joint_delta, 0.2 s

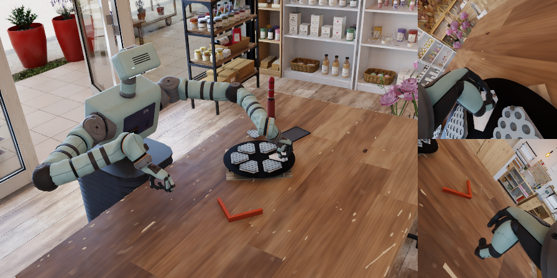R joints 56 85 -23 130 97 -91 77, 504 -260 147, 0 0 -100, 98 18 0, 18, tips 14 18 91, 14 60 92, 5 36 62. L joints 94 51 -78 69 96 -114 148, 681 302 41, -1 -2 -100, -31 -95 2, 0, tips 15 -32 90, 16 -46 92, 5 -37 54. Torso joints 125. Base. Camera 1402 -1101 1007, -55 68 -48, 80 59 -7

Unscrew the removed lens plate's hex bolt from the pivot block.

R499500501500500501499501t500500500i500500500m500500500 L500500499502501499501500t501497499i501504498m500500500 B500500500
